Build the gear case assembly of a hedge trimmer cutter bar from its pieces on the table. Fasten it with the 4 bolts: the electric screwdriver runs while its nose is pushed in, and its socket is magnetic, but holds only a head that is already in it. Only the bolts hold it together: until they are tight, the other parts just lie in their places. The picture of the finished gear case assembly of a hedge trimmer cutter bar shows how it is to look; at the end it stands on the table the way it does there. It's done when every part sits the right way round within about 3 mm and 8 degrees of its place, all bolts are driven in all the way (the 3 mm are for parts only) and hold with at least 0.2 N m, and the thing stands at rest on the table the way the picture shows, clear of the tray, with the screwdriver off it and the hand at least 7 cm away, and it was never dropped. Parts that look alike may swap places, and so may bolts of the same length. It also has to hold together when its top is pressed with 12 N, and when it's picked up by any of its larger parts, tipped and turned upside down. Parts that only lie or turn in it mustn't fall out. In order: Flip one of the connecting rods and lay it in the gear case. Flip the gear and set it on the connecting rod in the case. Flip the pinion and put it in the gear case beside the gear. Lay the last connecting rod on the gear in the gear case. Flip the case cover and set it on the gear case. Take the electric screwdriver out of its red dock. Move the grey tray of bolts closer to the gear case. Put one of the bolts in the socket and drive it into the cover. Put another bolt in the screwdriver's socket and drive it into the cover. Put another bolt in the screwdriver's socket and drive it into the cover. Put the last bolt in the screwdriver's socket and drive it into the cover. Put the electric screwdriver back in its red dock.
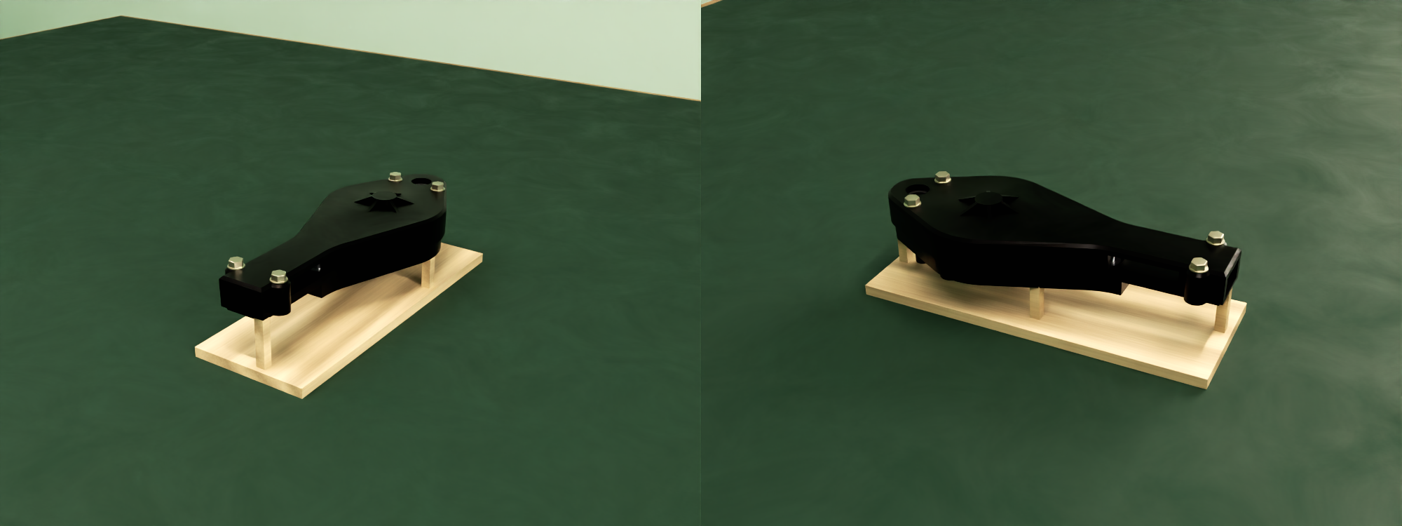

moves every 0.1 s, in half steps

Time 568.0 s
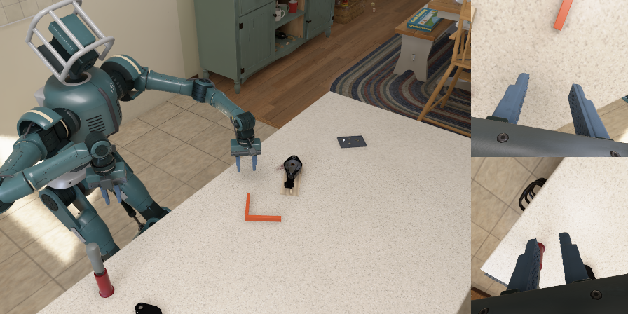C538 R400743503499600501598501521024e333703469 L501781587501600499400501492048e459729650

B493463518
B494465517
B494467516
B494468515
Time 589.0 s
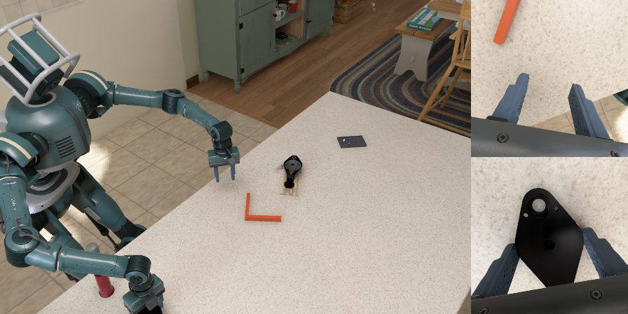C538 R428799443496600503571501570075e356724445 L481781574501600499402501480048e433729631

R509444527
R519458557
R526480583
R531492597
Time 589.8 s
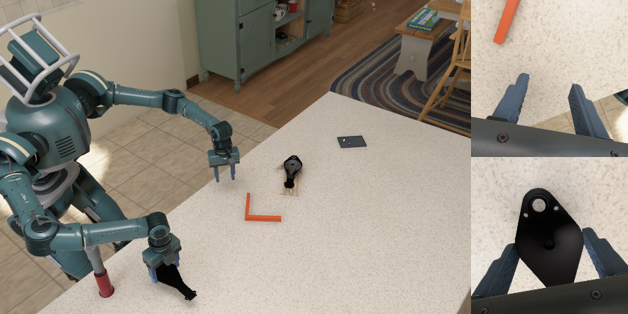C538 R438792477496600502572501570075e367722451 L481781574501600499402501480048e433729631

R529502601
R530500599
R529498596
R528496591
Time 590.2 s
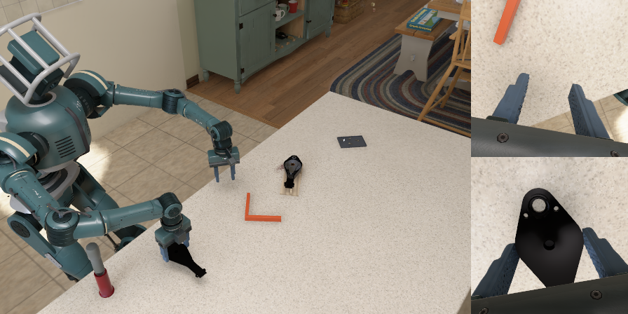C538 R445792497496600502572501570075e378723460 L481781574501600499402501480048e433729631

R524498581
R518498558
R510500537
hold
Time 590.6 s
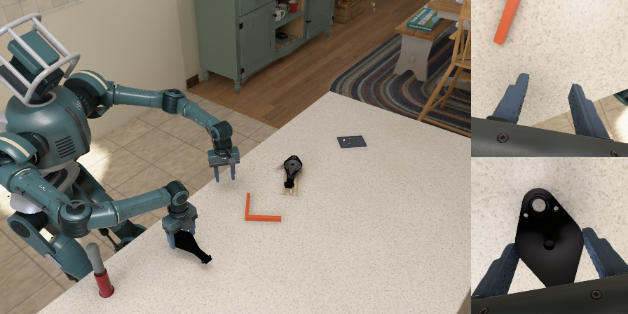C538 R448792508496600502571501570075e384724468 L481781574501600499402501480048e433729631

hold
R500500500
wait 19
B500501498
B500504492
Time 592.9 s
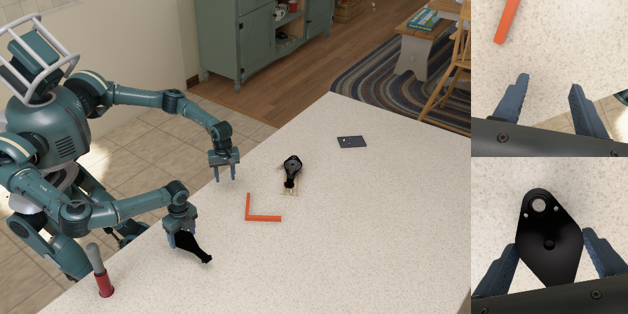C538 R448792508496600503572501570075e384724468 L481781574501600499402501480048e433729631

B500509483
B500515473
B501520464
B501524456
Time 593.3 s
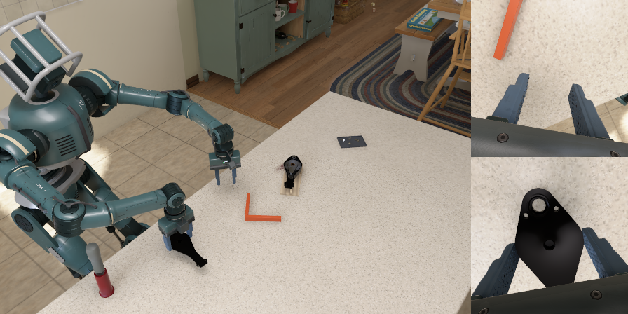C538 R445792505496600503576501565075e379724470 L483781568501600499401501487048e438729629

B502528449
B502531443
B502534438
R500500500 B502536434
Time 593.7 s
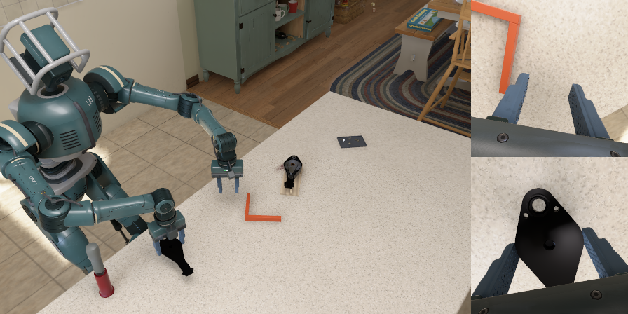C538 R438792499497600503586501552075e367724475 L485781555501600499400501503048e451729622

B503538431
B503538430
B503538429
B503538429
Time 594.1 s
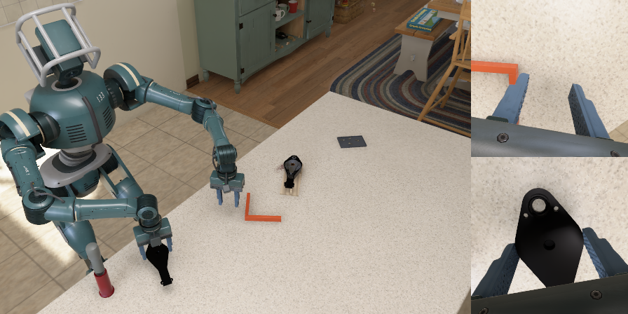C538 R427792493497600504594501533075e353724483 L485781538500600499403501523048e465729611

B503537431
B502535435
B502532440
B502529446
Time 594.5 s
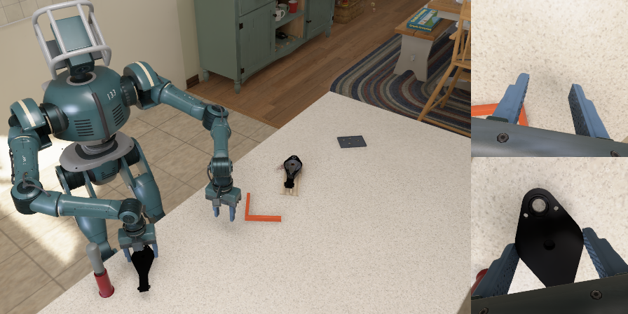C538 R416792489498600504599501515075e341724494 L482781523500600499409501541048e476729597

B502526452
B501522460
B500518467
B500513477
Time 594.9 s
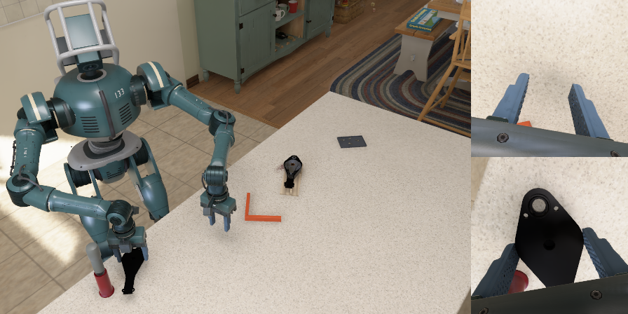C538 R410792488499600505600501503075e335724502 L479781514500600499414501551048e481729588

B500507486
hold
hold
hold
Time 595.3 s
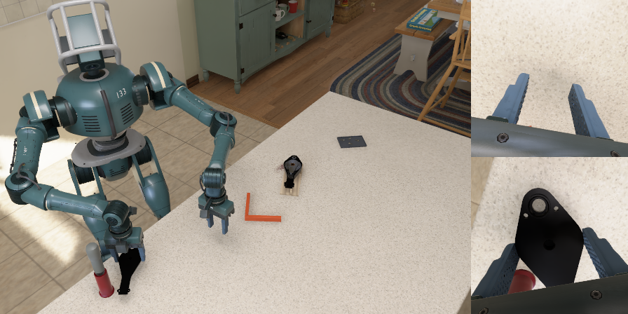C538 R407792488499600505600501500075e334724503 L477781511500600498416501554048e482729586

hold
hold
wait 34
R500490500 L494496501500498504500
R500476500 L489492503498494511503
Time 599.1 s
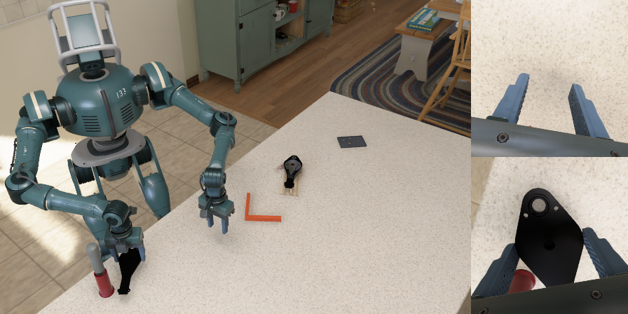C538 R407791488499600505600501500075e334724503 L477781511499600498416500554048e482729586

R504458509504498490500 L482486503495488518500
R506446520508494479500 L472480504493482526495
R507446530512490470500 L467474503492480531500
R508454536512490465500 L465474504493478533500
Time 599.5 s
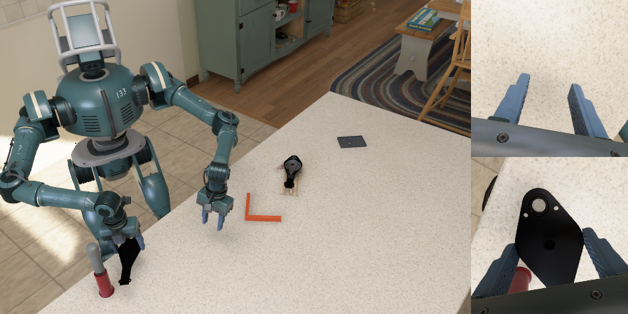C538 R408783490508599508600491503075e327721502 L472778512485599494412490546046e484730589

R509462539513490464500 L465474504493478533500
R509464539515490465500 L466474505493480533500
R507464538513490464500 L466472505495480535500
R506466535513490464500 L465472504495480535500
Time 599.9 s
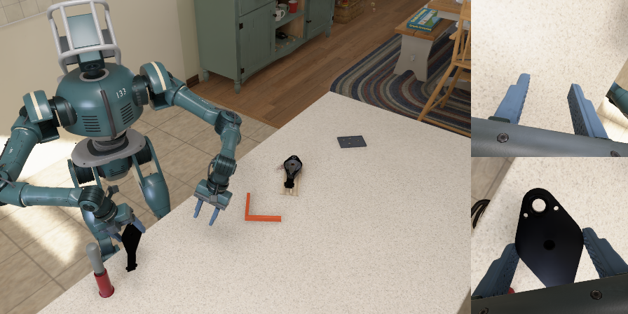C538 R411773500535591520592462508075e315724503 L464771513461591484411467532046e487734595

R506468535513490464500 L463470503495480535503
R508468536513490464500 L466470505498482534500
R510464537512492463500 L467470503496482536495
R508462536510492461500 L466472502496482536494
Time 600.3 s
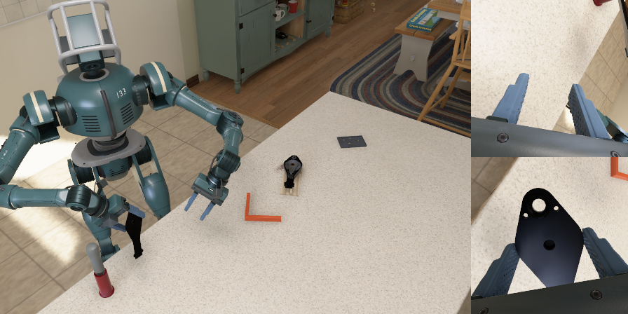C538 R412767506554579530581442510075e306729505 L458766513445580477417449522048e488737600

R508462536510492461500 L464472501498484537500
R506464535509494463500 L467470500500484538500
R506464535509494463500 L468470501501486536500
R505462536510494461500 L466468505501486536500
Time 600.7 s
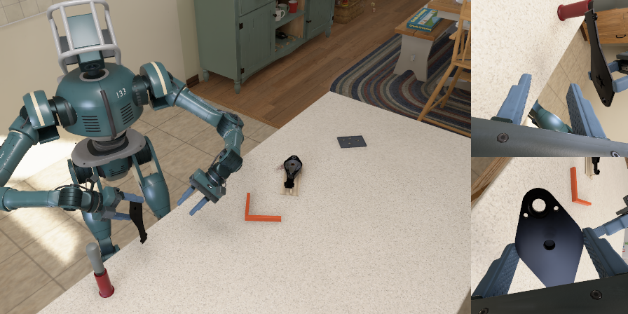C538 R414758515573557539558419508075e299735509 L450759514428561468433427512043e488742604

R505460534508494460500 L466466505502488539500
R505460534508496460500 L467466503503488540503
R503462533508496460500 L470468502503490540500
R502462534508496460500 L469468504503492540494
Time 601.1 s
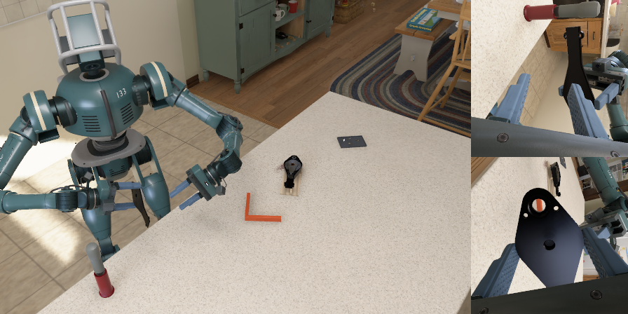C538 R414750521583535544537407505075e294743514 L444753514418543462452413506046e486748608

R500462533507496462500 L471468505503492537500
R501460532507496462500e496542528 L471468505504490538500
R500466526506498468500 L470468502504490538500
R502476520505498477500 L467468500503492540500
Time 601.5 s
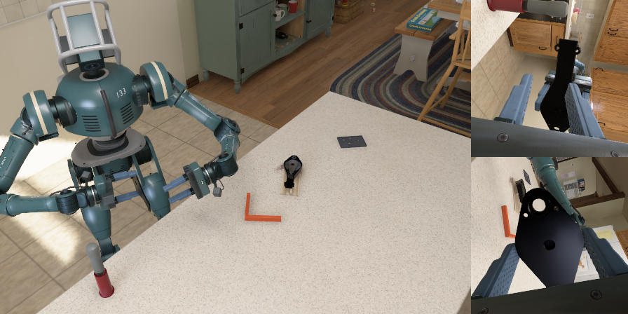C538 R414741528588507547508400501075e293751520 L437745515411517457480402501040e484753611

R501488513503498488500 L458472495502494534500
L451476488503494525500
R499498502501500498500 L453484485502496515500
L465496485
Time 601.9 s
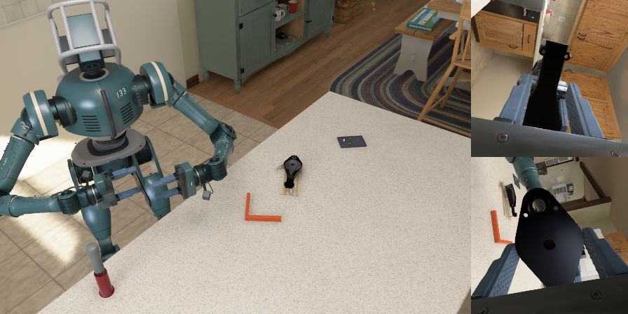C538 R414739530588502548502400499075e293754521 L429741514411502454499400498040e480759611

R500500500 L480500490499500502500
L493500496
hold
hold
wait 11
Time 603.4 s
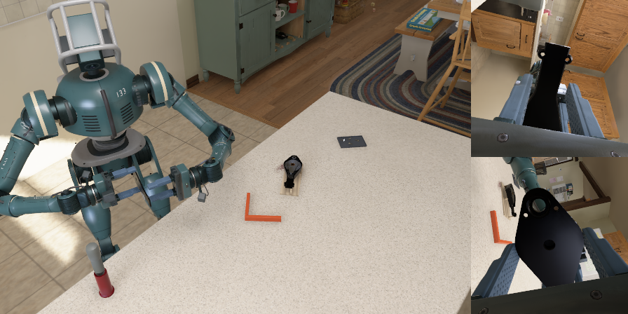C538 R414739530588501548502400499075e293754522 L425740512412500453500400499040e479759610

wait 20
L498500499
L492500495
L486502489502500501500
L483502489
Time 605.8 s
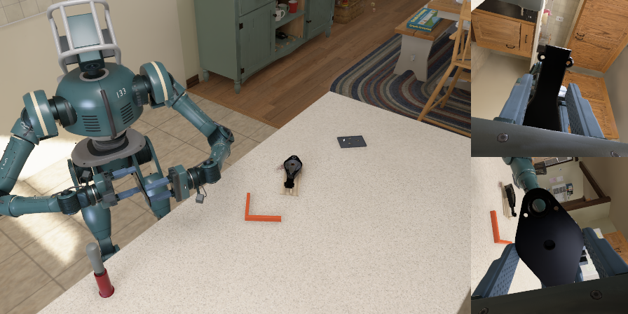C538 R414739530588501548502400499075e293754522 L424741511412500453501400498040e478759609

L485502490
L489500495
hold
hold
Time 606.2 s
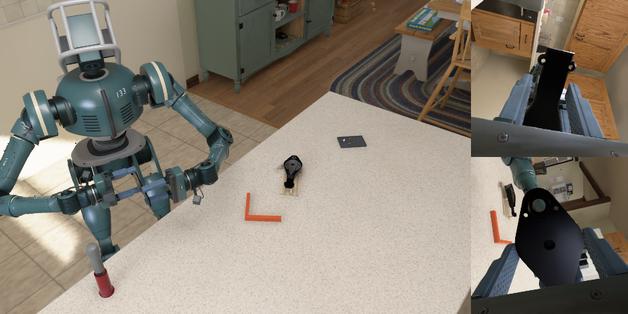C538 R414739530588501548502400499075e293754522 L422741510412500453501400498040e477760607

L500500500500498500460
hold
L500500500500500500500
hold
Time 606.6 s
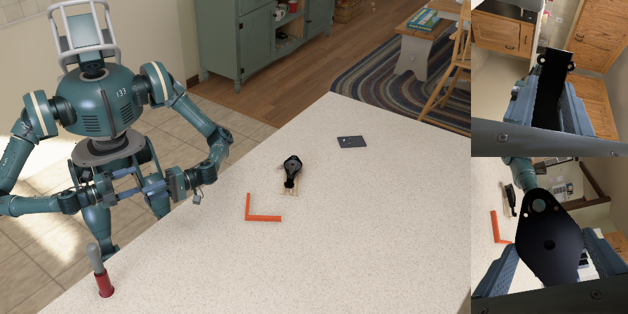C538 R414740530588501548502400499075e293754522 L422741510412500453501400498028e477760607

hold
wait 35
R500500500498500499514
R500500500498500499513
hold
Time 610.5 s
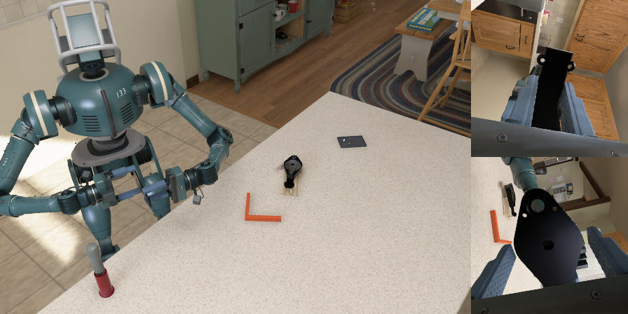C538 R414739530588501548502400499088e293754521 L422741510412500453501400498028e477760607

hold
R498500499 L503498502
R490500494 L513500506
R479500489e486506510 L526502514501500498500
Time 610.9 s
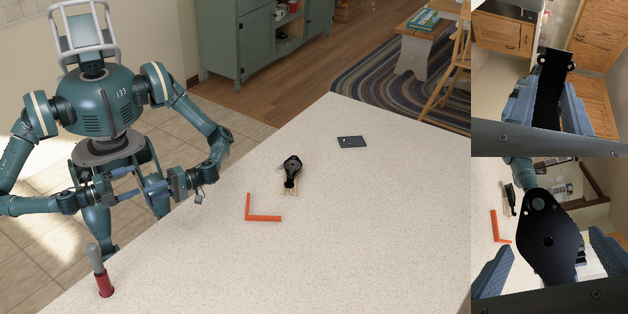C538 R413739529588501548502400500088e293754522 L423741510412500453501400498028e477760608

R464500482 L547508530501502491500
R454504476501500503500 L566516542502504482500
R446510469498500511500 L578524549502504471500
R446516469496502521500 L583530552502506466500
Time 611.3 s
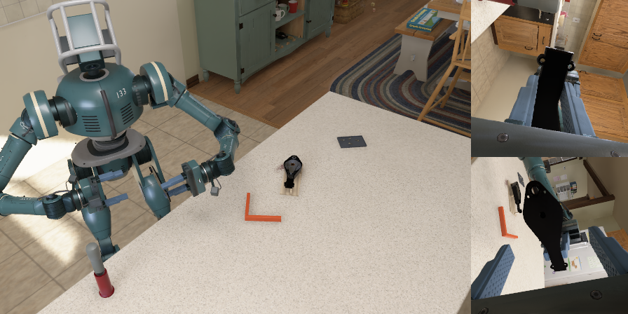C538 R405740524588504547505400500088e286752524 L435744518412512454488401497028e484755615

R454522471495504530500 L587532557503506462500
R464524478494504532500 L588532555505506463500
R471526482494502532500 L586532554505506463500
R471526482493504533500 L588534555505508463500
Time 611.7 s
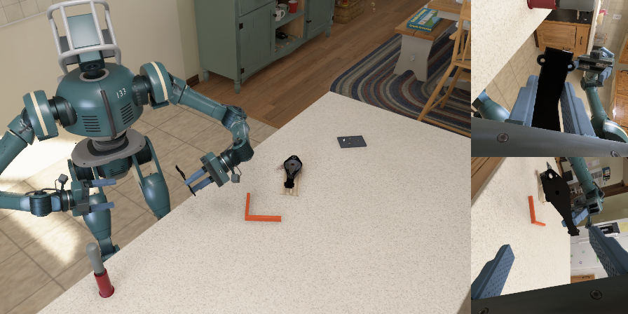C538 R396746519585528544529404504088e279743523 L456752531417539459459409497028e491746625

R471528482494504536500 L590530556505508463500
R470528481495504535500 L590528556505508463500
R471526479493504533500 L591532558506508461500
R471526482493506533500 L591532558506510464500
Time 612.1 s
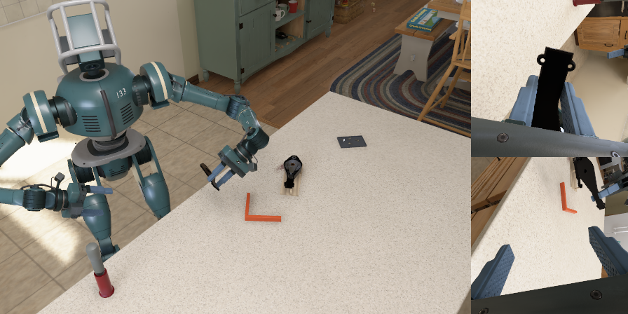C538 R390752515577550540552415506088e276735521 L475758543429562465435424497028e495739632

R471524482493506533500 L590530556506510464500
R470524481491506532500 L590526556506510464500
R468526480490506534500 L591524558509512463500
R470526481490508534500 L592524560511512464500
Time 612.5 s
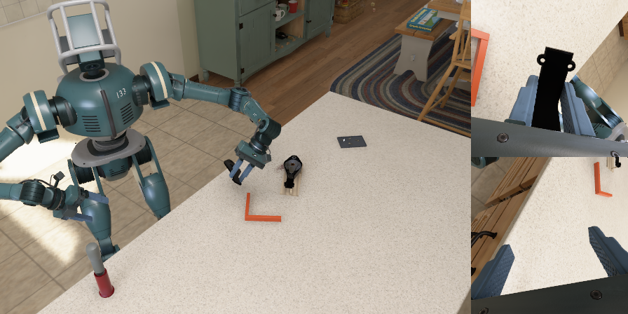C538 R384758511564569533571430508088e276731519 L494764555445579474418443500028e497733637

R470524481491508532500 L593524559510512466500
R468522480491508532500 L593524559508514465500
R468522480490508531500 L591526558511514464500
R468524480490510531500 L592526556512514465500
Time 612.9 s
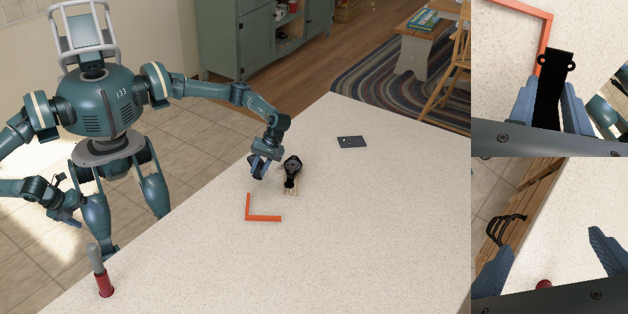C538 R377763506548584524586449507088e278728517 L513769567465592484406465506028e498728641

R467524481490510531500 L594526557512514465500
R467522481489510533500 L594526557511514467500
R468522480489508533500 L591526555511514467500
R468522480489510533500 L584530551510514469500
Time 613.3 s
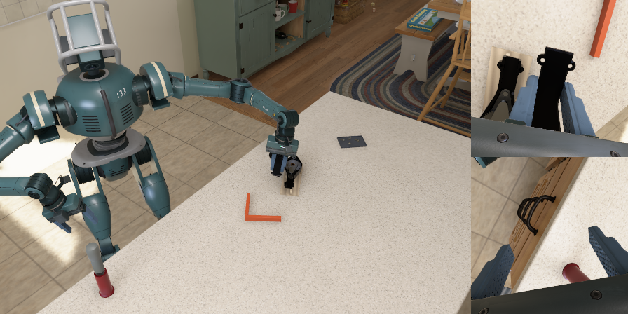C538 R371767503531594515595468504088e280727515 L530774577484598493402485513028e498726643

R468522480488510530500 L572534543508512472500
R467520481488510530500 L559540535507510478500
R468520480488510530500e517488487 L540546523505506484500
R471518482489510529500 L520546510
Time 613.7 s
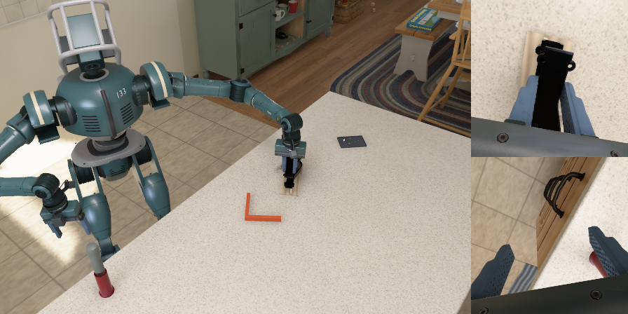C538 R363773498508600504600492498088e283726513 L543783585500600499402500520028e498726644

R478514486492508521500 L508542503
R485508493496504514500 L503530499
R490504496497502508500 L500516500
hold
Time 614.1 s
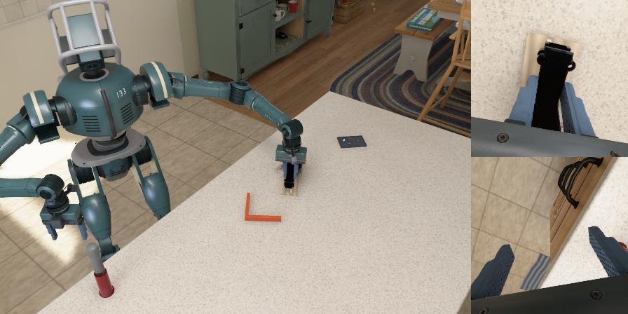C538 R360774496499600501600501495088e286725512 L544789585500600499402500520028e498728643

R500500500
L500498500501500498500
hold
hold
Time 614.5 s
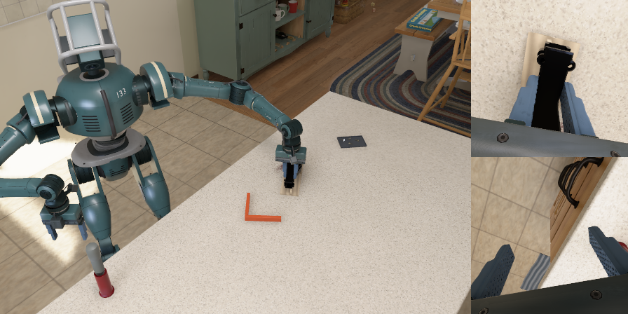C538 R360774496499600501600501495088e286725512 L544789585501600499402501520028e498728644

L499500502
hold
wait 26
L501504498
L502508497501500503500
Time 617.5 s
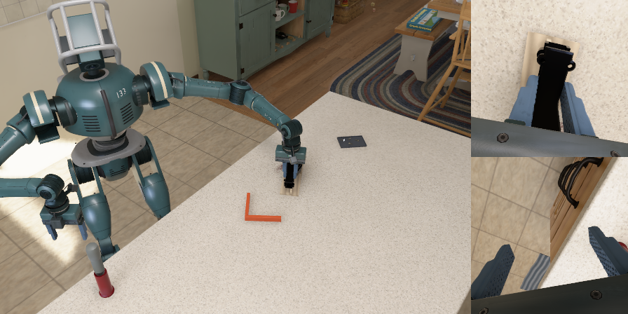C538 R360774496499600501600501495088e286725512 L544789585501600499402501520028e498728644

hold
L501502498
L500500500
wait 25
L499500502
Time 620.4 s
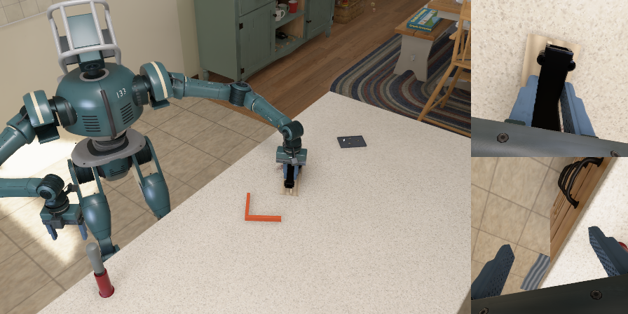C538 R360774496499600501600501495088e286725512 L544790585500600499402500520028e498729642

hold
hold
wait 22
L500502500
L499506502
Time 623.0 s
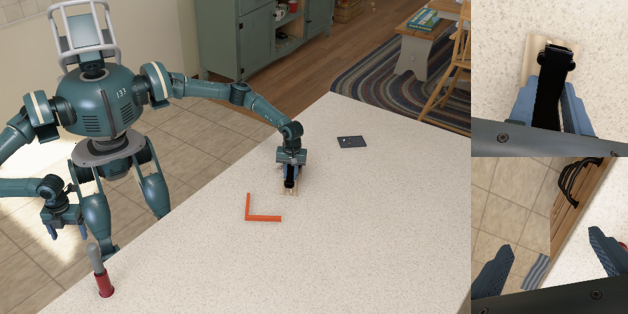C538 R360774496499600501600501495088e286725512 L544790585500600499402500520028e497729643

hold
hold
hold
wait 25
L500500500
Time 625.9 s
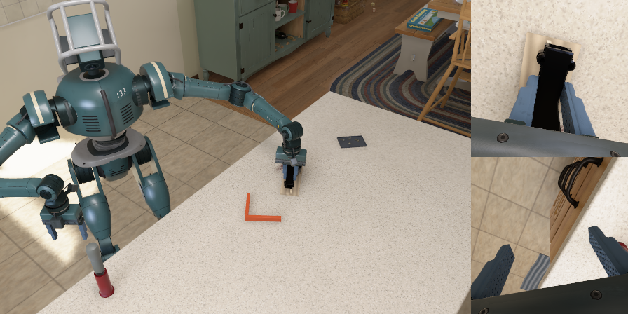C538 R360774496499600501600501495088e286725512 L544791585500600499402500520028e497729643

L501502498
hold
L501504498
hold
